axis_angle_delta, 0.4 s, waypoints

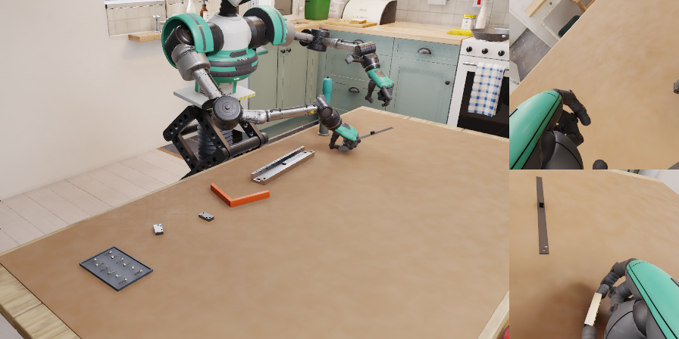R 492 154 7, -20 20 -96, 68 73 1, 22, tips 17 21 107, 17 71 108, 6 45 63, -10 43 56, -22 42 51. L 518 333 142, 0 0 -100, -97 25 0, 29, tips 16 -17 107, 16 -77 108, 7 -44 74, -10 -40 66, -21 -39 60. Base. Camera 1334 -1307 658, -60 69 -41, 75 66 1

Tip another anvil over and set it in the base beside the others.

right position: 0.3 -0.2 0.1; rotation: -0.58 -0.69 0.42 17.7; gripper: 0.7; thumb: 0.0 1.0 -0.2; index: 0.2 -1.0 -0.4; middle: 0.0 0.0 0.1; ring: 0.0 -0.1 0.0; little: 0.0 0.0 0.0
left position: 0.0 0.0 0.0; gripper: 2.9; thumb: 0.0 0.0 0.0; index: 0.0 0.1 0.0; middle: 0.0 0.0 0.0; ring: 0.0 0.0 0.0; little: 0.0 0.0 0.0
base: 0.0 0.0 0.0
